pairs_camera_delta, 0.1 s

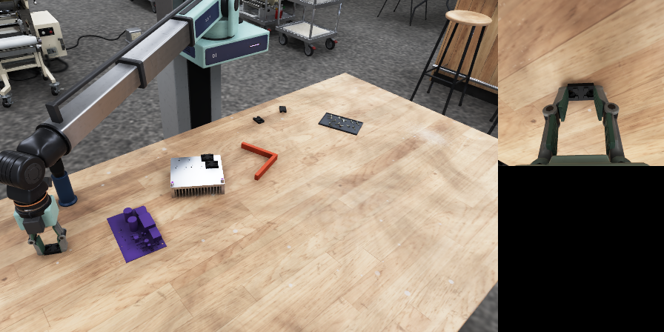R -465 188 881, -3 79 61, 97 -12 21, 37. Base. Camera 723, 4 -79 -61

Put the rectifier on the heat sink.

position x=+0 y=-3 z=-2 rotation rx=+0.0 ry=+0.1 rz=-0.1 grip=-12 | base forward=+0 left=+0 turn_left=+0.0
